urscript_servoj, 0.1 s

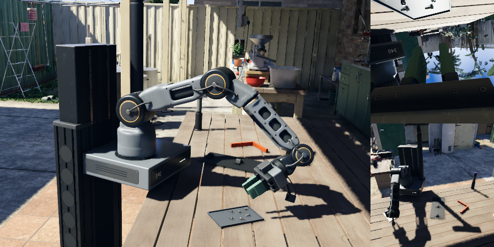R joints -8 62 72 -29 98 -25, 499 -28 92, -61 -58 -54, 69 -73 1, 24. Torso joints 480. Base. Camera 817 -1078 571, -45 86 -25, 88 47 3
servoj([-0.1435, 1.0810, 1.2505, -0.5066, 1.7082, -0.4293])
rq_move(191)
set_torso([0.480])
set_base([0.000, 0.000, 0.0000])

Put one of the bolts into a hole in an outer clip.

servoj([-0.1443, 1.0708, 1.2565, -0.5065, 1.7122, -0.4310])
set_base([0.000, 0.000, 0.0001])
